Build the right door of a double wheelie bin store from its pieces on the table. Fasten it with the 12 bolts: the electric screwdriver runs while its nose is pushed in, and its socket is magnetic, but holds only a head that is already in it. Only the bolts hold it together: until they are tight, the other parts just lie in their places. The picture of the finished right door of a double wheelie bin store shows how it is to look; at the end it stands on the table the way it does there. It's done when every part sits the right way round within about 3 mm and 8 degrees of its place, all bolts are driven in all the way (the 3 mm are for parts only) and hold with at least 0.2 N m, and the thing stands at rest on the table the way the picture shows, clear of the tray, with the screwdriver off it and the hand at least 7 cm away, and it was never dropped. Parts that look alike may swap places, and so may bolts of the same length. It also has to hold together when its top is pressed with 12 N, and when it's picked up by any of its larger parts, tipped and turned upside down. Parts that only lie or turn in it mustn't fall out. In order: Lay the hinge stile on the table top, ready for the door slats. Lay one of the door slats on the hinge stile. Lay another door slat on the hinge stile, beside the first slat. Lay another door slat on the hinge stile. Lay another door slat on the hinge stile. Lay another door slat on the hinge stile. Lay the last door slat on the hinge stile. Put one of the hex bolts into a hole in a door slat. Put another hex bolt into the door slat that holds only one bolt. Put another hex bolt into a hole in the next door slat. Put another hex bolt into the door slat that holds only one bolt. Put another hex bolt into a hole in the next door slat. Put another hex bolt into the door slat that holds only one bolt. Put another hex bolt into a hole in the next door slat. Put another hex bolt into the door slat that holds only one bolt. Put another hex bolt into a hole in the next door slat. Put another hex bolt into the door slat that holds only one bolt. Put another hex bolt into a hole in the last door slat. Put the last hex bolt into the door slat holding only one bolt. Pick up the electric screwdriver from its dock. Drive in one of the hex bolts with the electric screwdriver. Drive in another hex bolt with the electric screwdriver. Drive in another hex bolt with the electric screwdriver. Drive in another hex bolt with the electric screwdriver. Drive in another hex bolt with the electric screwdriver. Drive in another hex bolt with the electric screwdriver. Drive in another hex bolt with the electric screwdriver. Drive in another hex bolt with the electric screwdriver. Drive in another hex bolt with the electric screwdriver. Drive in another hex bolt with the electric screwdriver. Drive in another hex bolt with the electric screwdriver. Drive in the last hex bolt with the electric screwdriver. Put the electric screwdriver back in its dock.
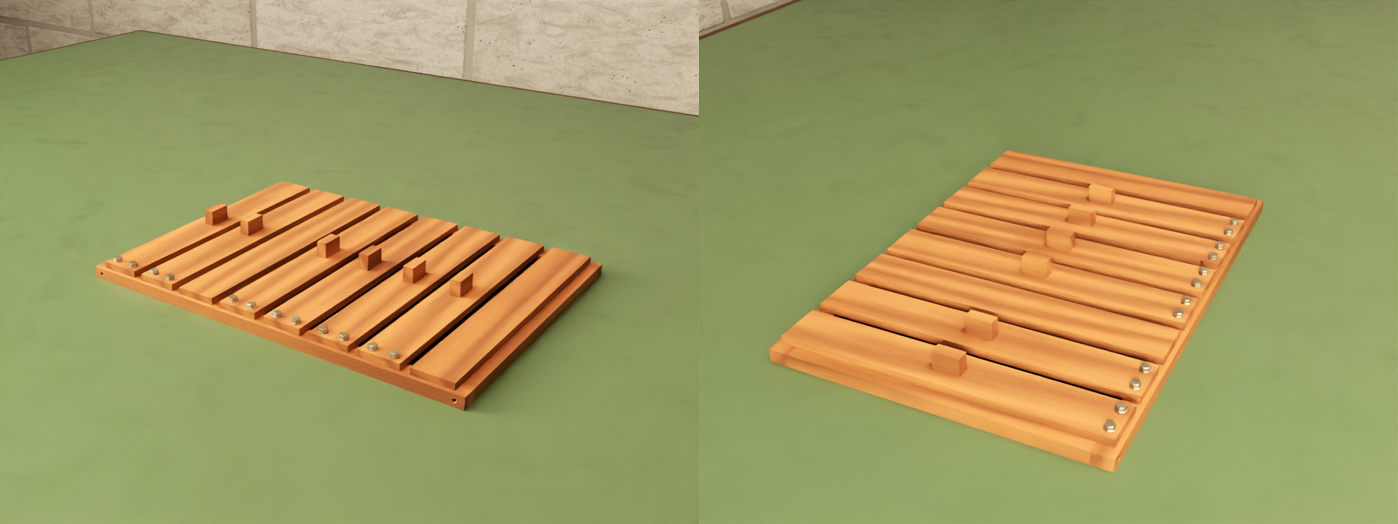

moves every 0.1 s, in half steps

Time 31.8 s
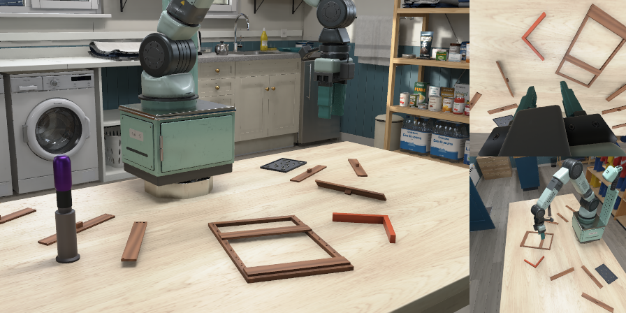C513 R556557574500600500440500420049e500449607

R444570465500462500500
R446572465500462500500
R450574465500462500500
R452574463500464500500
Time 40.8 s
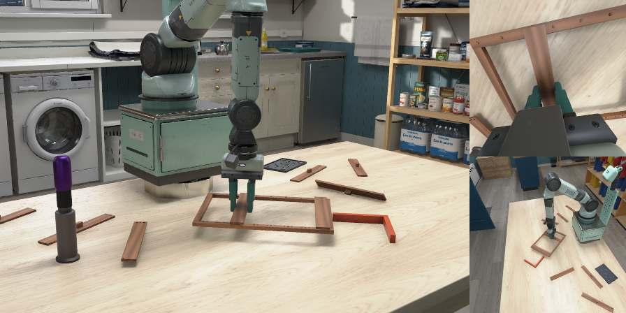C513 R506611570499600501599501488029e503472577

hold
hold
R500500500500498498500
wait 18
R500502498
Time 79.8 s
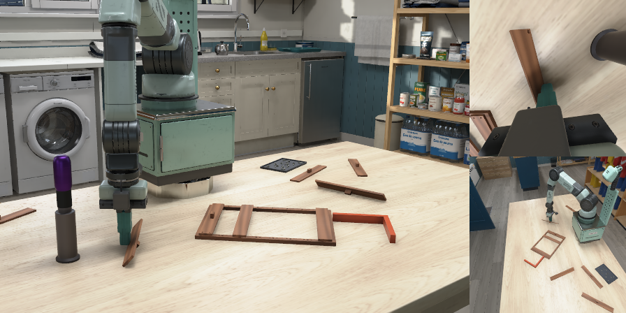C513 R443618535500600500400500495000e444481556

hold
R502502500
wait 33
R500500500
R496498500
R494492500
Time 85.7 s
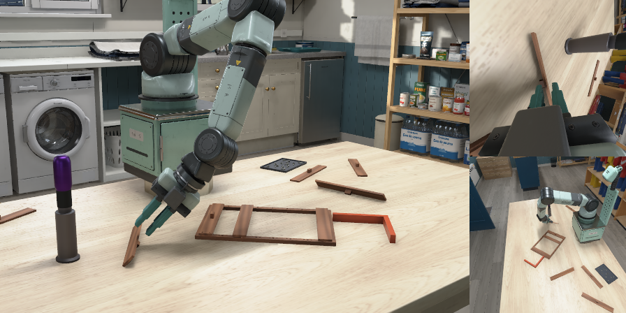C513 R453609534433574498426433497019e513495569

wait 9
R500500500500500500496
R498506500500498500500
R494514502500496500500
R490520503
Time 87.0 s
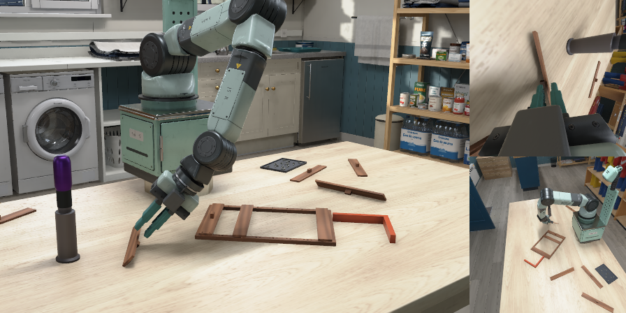C513 R452612535433574496426433495015e513496569

R488522503500498500500
R488518501
R490512501
hold
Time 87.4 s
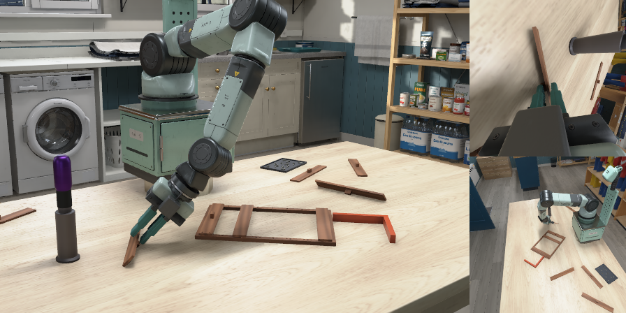C513 R450615535433574496426433495015e513500568

R498502500
R500500500500500500496
hold
hold
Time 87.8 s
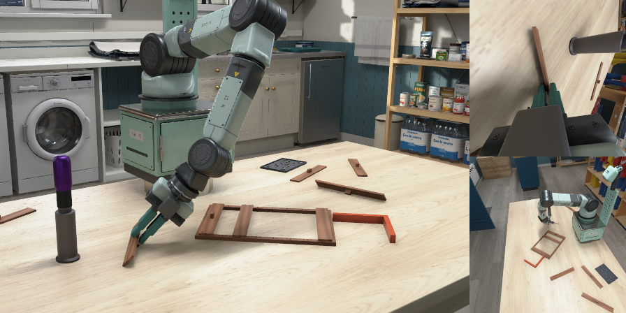C513 R450615535433574496426433495011e513500568

R500500500500500500497
hold
R500500500500500500497
hold
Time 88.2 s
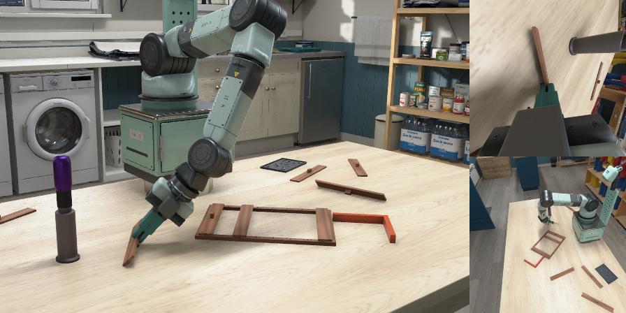C513 R450615535433574496426433495004e513500568

hold
hold
hold
R500500500500500500506
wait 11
R500498500
R500492500
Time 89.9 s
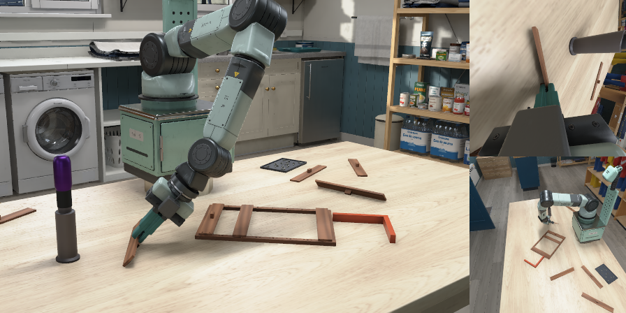C513 R450615535433574496426433495004e513500568

R500484500500498500500
R500474500500496498500
R502472498502490492500
R502482498505478482500
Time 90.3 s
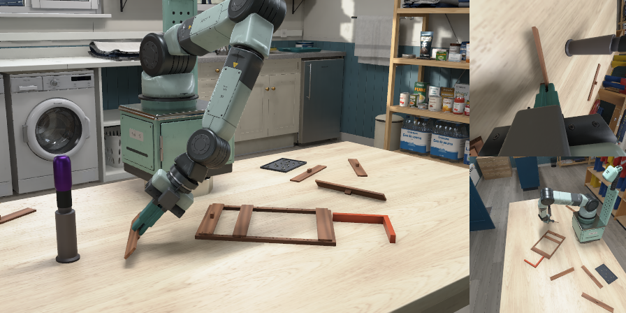C513 R450610535435576494424435491004e512494569

R504492496506466472500
R506498494508458464500
R508502496512454463500
R508504498516452463500
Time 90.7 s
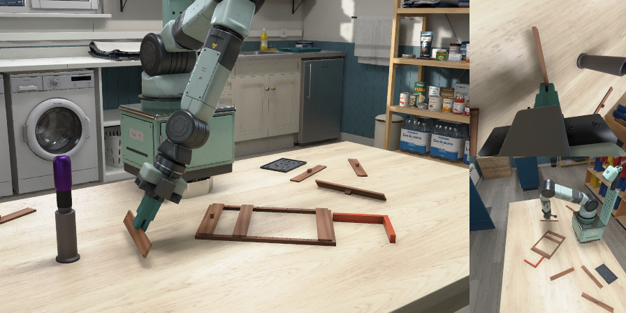C513 R451609534460590484418457463004e501484567

R508506502518454467500
R506504502518460471500
R506502504517466477500
R504500502519468479500
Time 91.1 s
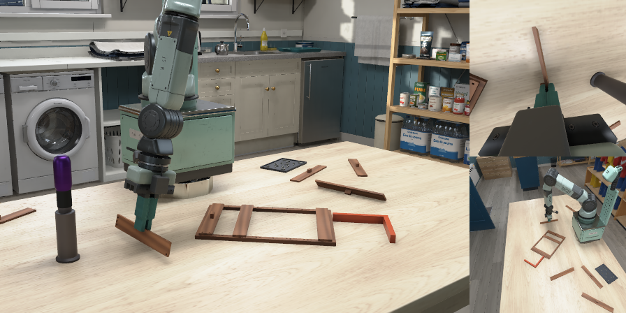C513 R453610535485598488427481435004e473475561

R504500502519468481500e314494494
R502496500519468481500e335510505
R502498504521468483500
R502500508527462481500e371542509
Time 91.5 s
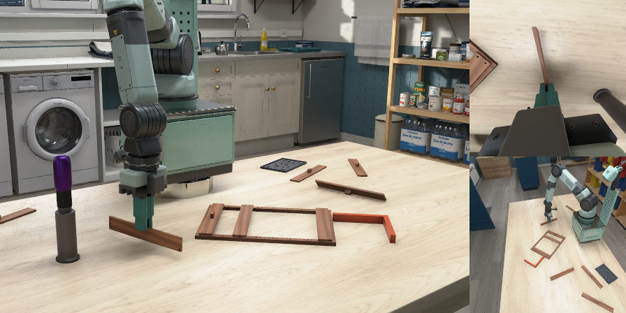C513 R453610535499600501444500417004e438476561

R501500510533454480500
R501498510537452482500
R499500510539452486500
R495502512539452490500
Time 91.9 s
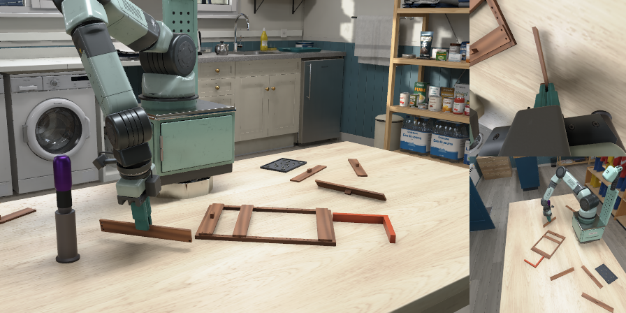C513 R453609537506595529478530407004e419490560

R493502512538452494500
R491500512540452498500
R491500510540452502500
R488502507540452506500
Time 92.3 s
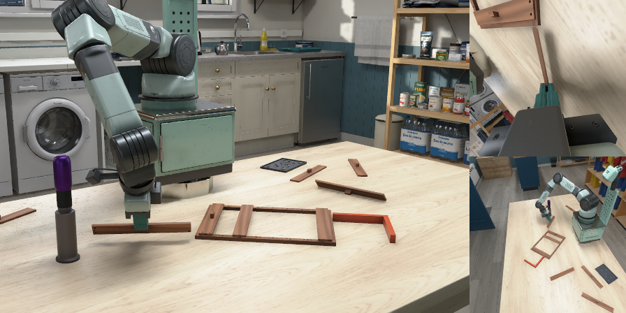C513 R451609539493582556511557418004e424503553

R486504507537452510500
R486506507537452514500
R486508505533456514500
R492512504525466511500
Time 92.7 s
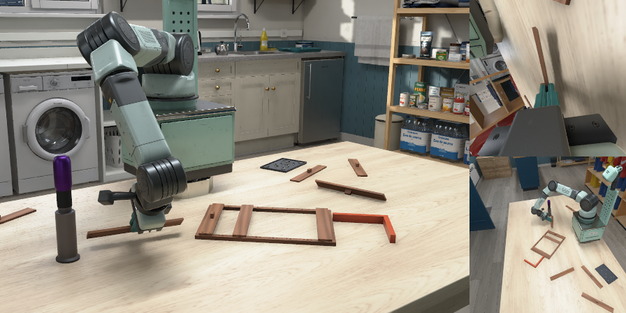C513 R448611540464563569529578444004e438515547

R494516502516478509500
R496520498508488506500
R498518498e504524498
R500514498
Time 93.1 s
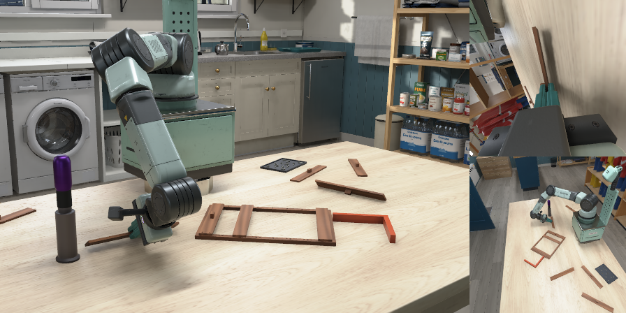C513 R447615540454555569531583454004e443522545

R500508498
hold
hold
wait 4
R500500500500500500515
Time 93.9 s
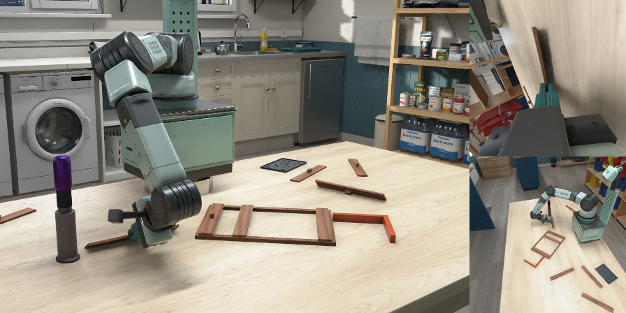C513 R447616540454556569531583453004e443523545

R500500500500500500508
hold
R500500500500500500496
R500500500500500500495
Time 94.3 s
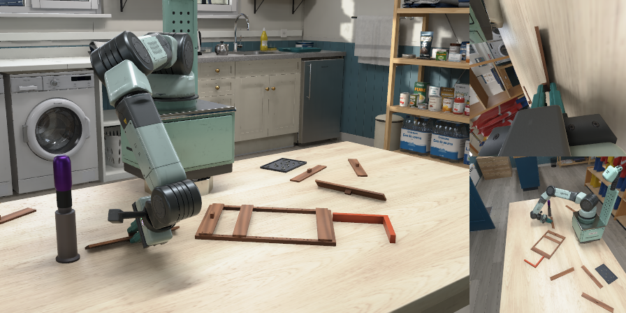C513 R447616540454556569531583453014e443523545

hold
hold
hold
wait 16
R502500496
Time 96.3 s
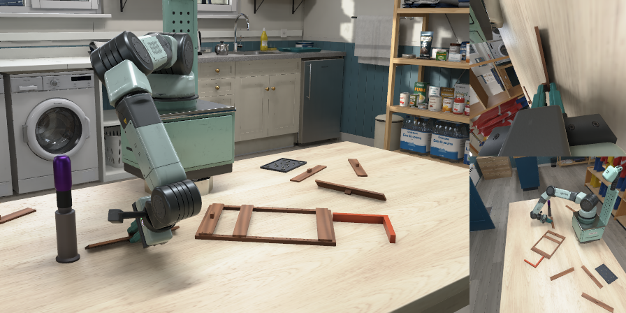C513 R447616540454556569531583453011e443523545

R506500492
R511498489
R513494485500500500508
R513488483
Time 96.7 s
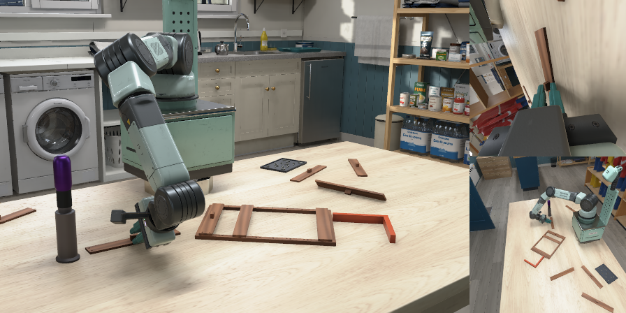C513 R449615537454556569531583454011e445524545

R511480483498502500521
R509470488492506504500
R504468494482512507500
R498472502471522512500
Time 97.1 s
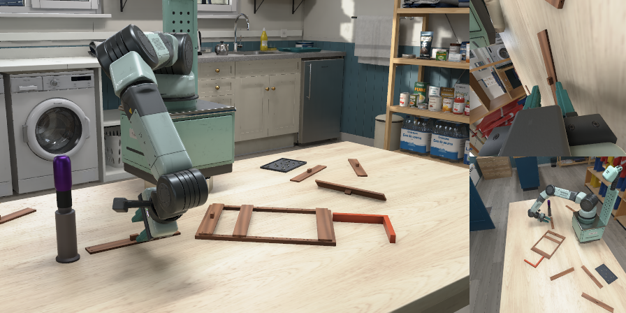C513 R451609535456559567526580446032e445518545

R494478508461530516500
R492484508457536516500
R494486508455540516500e467430522
R496490508457544514500
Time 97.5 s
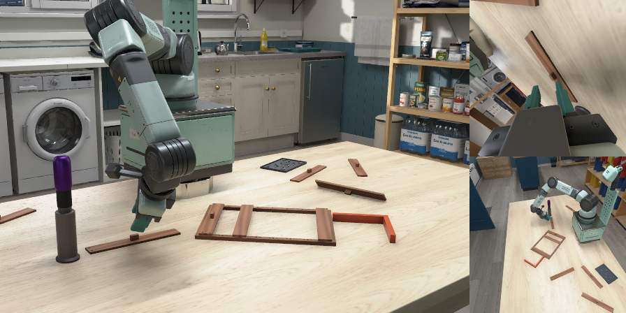C513 R450605536464575556500560420032e439502549

R498496508459544512500
R496500508459546512500
R495504510462546508500
R493508510462548506500
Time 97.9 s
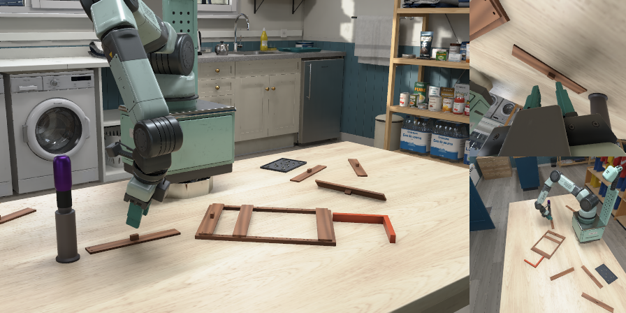C513 R449605539475587542467533411032e435489554

R493510510464550504500
R493510510466552502500
R494510508466552502500
R494512506468548500500
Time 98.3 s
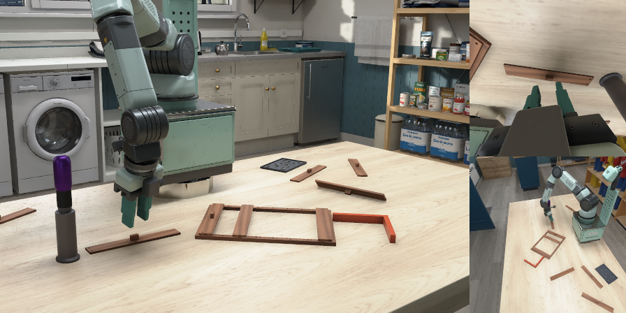C513 R448608541486596524434509425032e435480559

R496512506472544496500e503476514
R496508506482532497500
R496504504488520497500
hold
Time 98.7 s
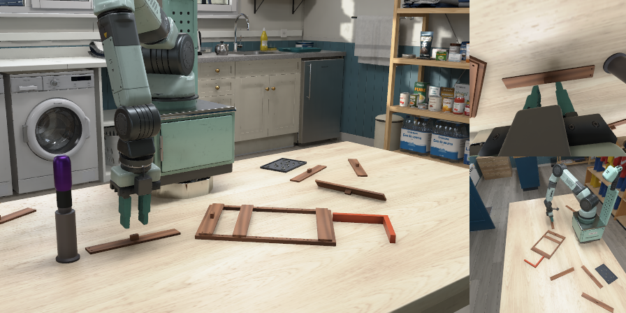C513 R447610542492599512418500443032e436476561

hold
R500500500500500500500
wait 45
R500502498500500500496
R500510498
R498518498500502500500
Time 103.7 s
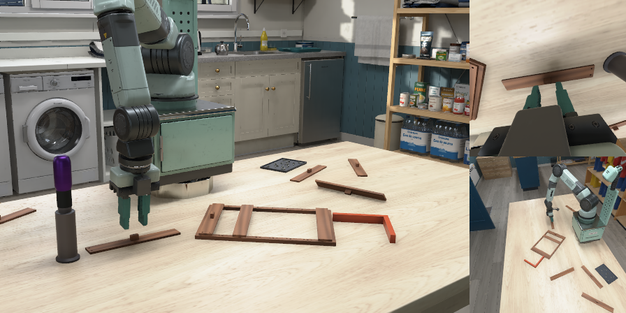C513 R447611542493599511417500444032e436477560

R500526498500502500506
R500530498
R500522498
R500516500
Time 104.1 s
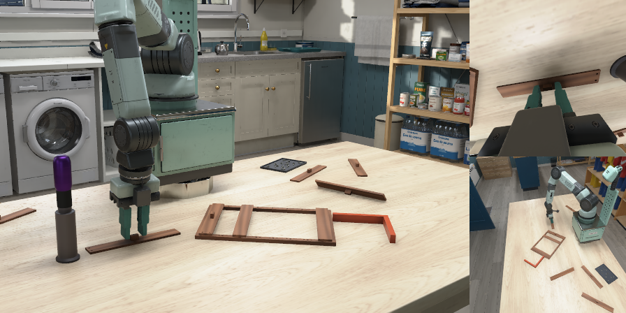C513 R447616541493599512417500445028e437481557

hold
hold
R500500500500500500494
hold
hold
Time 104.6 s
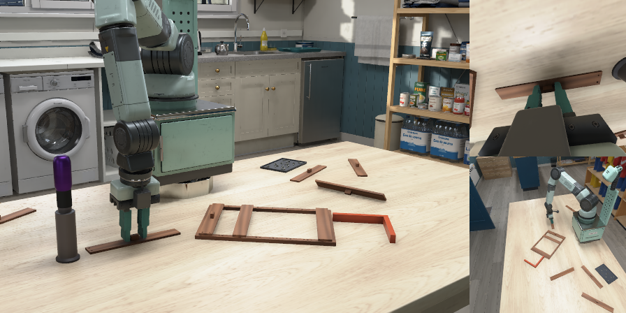C513 R447617541493599511417500445028e438482557

hold
R500500500500500500494
hold
R500500500500500500494
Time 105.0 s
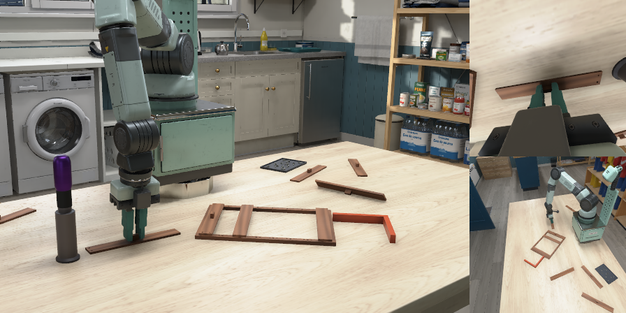C513 R447617541493599511417500445017e438482557

hold
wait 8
R500498500
R500494500
R500486502
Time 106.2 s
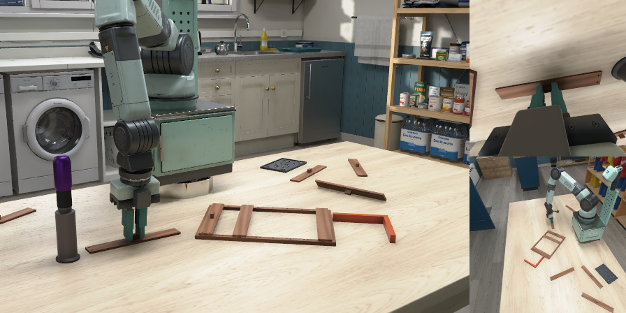C513 R447617541493599511417500445017e438482557

R506474502500498500500
R514464503500496500500
R530464508500490500500
R547466511500480500500
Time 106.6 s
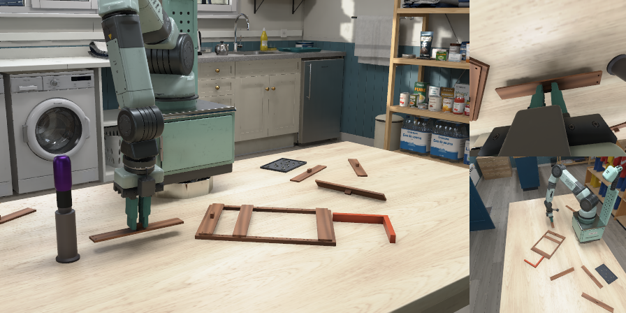C513 R450610542492599511419500442017e439476560

R569470518502472500500
R585476525500466500500e558478507
R586486531500464500500
R582494535500464500500
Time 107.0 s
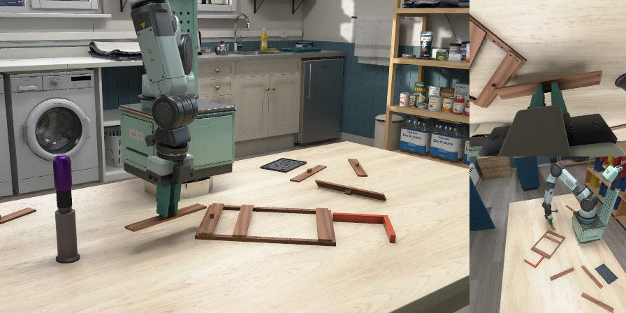C513 R467605548490599509435500424017e451471562

R584498539500462500500
R582500543500460500500
R575504550500460500500
R569506554500460498500e577500514
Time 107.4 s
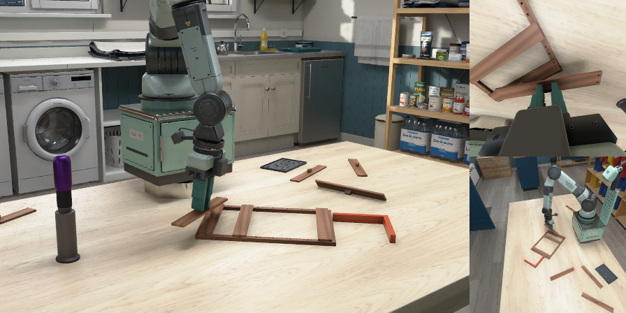C513 R484605557487599505461500408017e470469564

R565512556500462498500
R557518553500466500500
R540522542500474500500
R524524531500484500500
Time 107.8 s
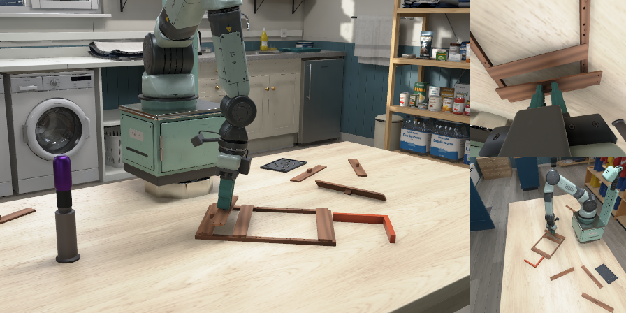C513 R496608569487599502485500401017e488471568

R511520515500492500500e530516502
R506514504
hold
hold
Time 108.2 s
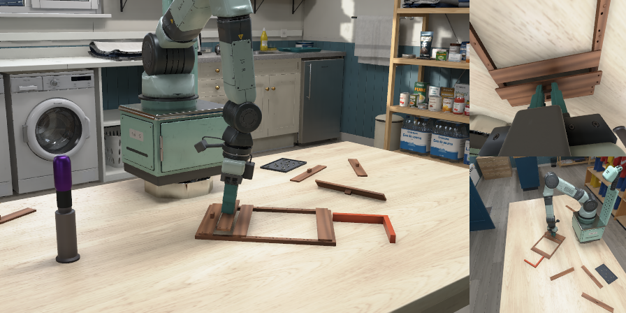C513 R498612571487599502489500401017e492474569

hold
hold
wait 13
R500504500
R498508500500500502500
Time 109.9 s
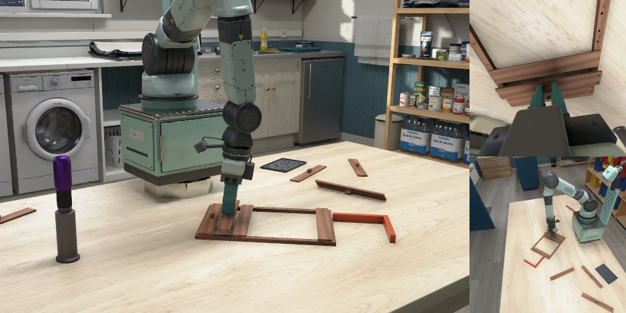C513 R498612571487599501489500401017e493474569

R498510502
R498510502
R498510502
R500508502
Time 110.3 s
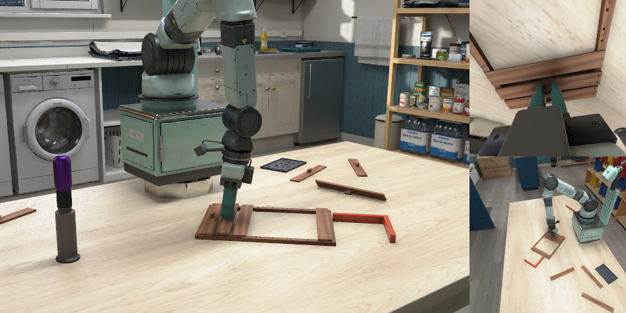C513 R497614571486599501489500401017e495476568

R500504500
R500502500
hold
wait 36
R500500500500500500514
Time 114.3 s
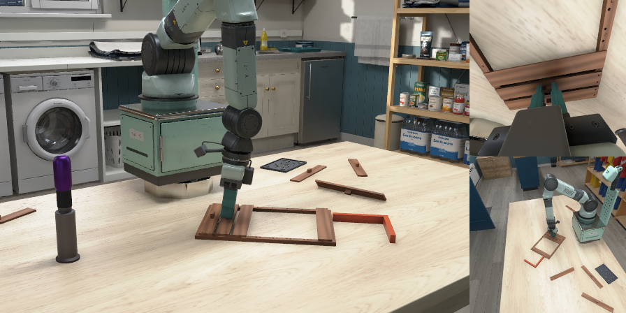C513 R497615571486599501489500401017e496476569

R500500500500500500511
hold
hold
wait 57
R500498500
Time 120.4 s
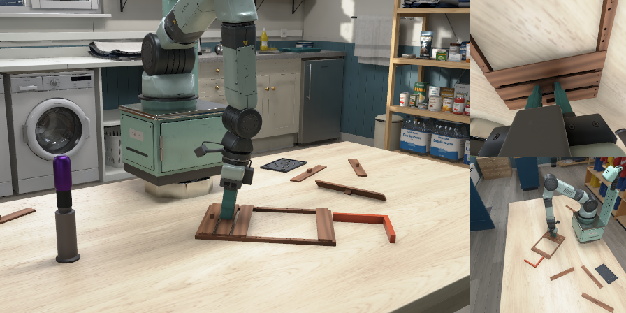C513 R497615571486599501489500401028e496476569

R500492500
R504480502
R510470503
R524466507500502500504
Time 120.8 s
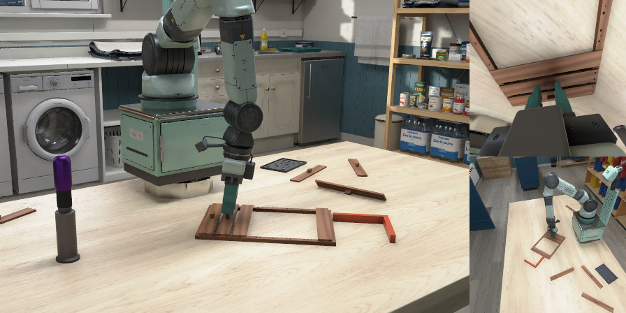C513 R498611571486599501489500401028e493473569

R545470515500506500500
R567480524500508498500
R582490533500510496500
R586498539500510496500
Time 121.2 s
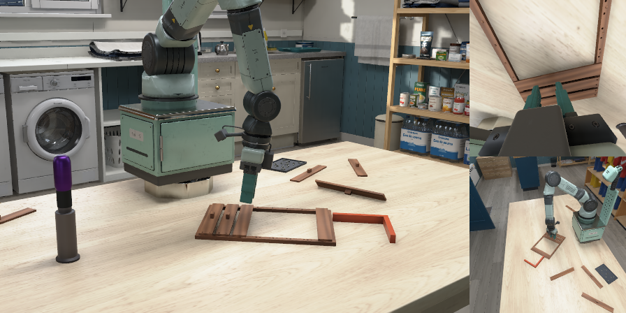C513 R512606576487599502483500401032e495470572

R592500547500510496500
R589500555500510496500
R581498559498510498500e550510531
R577498564498510498500
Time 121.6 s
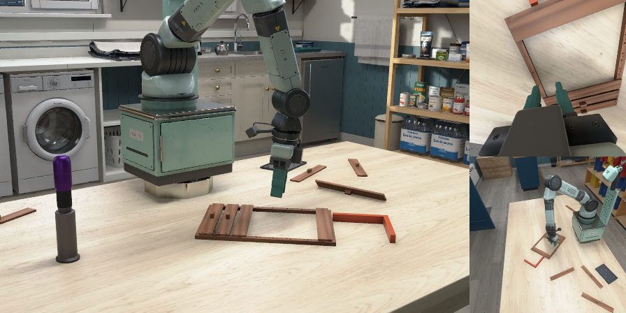C513 R531606588490599502476499403032e506473578

R576500570500508496500
R568500572500508496500
R560500575500510496500
R556500579498510496500
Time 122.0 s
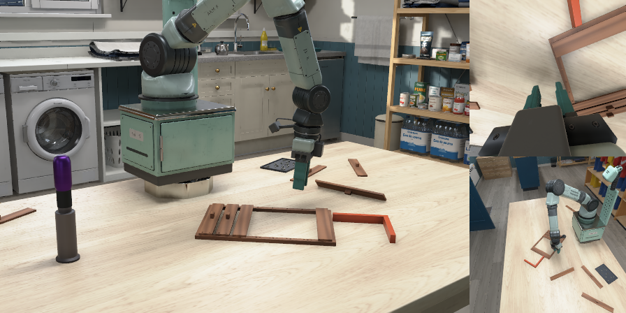C513 R546606604492600502469500405032e517474588

R553500585498508496500
R549500587500508496500
R543500587500508498500e535508552
R539498588500508498500
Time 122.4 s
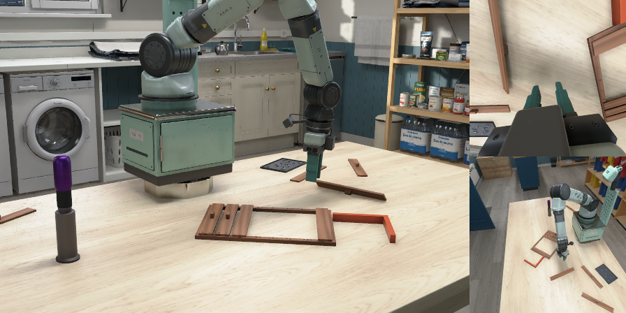C513 R556606623494600502463500407032e526476602

R533498594500508496500
R527498596498508496500
R521498595498508498500
R517500597500508498500
